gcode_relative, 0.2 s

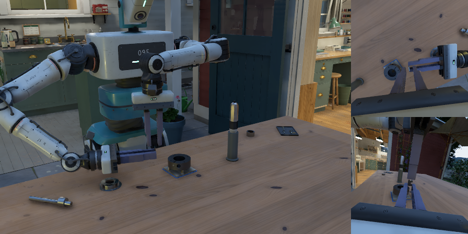R 398 -111 89, 34 94 0, 94 -34 0, 14. L 401 -104 133, -1 0 -100, -35 -94 0, 24. Base. Camera 1305 -593 540, -81 51 -30, 54 84 -1

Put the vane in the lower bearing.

T1 G91 G1 X0.0 Y0.0 Z0.0 A0.0 B0.0 C0.0 S0.1
T2 G91 G1 X-0.3 Y-0.6 Z-1.5
